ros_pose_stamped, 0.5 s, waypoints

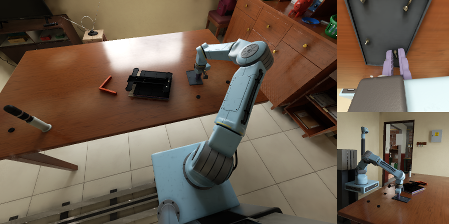R 628 -199 18, 0 -1 -100, 23 -97 1, 11. Base. Camera 7 168 643, 52 -13 -84, -24 -97 0
pose: {position: {x: 0.6280, y: -0.1993, z: 0.0177}, orientation: {x: 0.993, y: 0.118, z: 0.000, w: 0.003}}
gripper: {position: 0.0112}
base: {forward: 0.0000, left: 0.0000, turn_left: 0.000}

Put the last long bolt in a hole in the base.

pose: {position: {x: 0.6280, y: -0.1993, z: 0.0157}, orientation: {x: 0.993, y: 0.118, z: 0.000, w: 0.003}}
gripper: {position: 0.0062}
base: {forward: 0.0000, left: 0.0002, turn_left: 0.000}
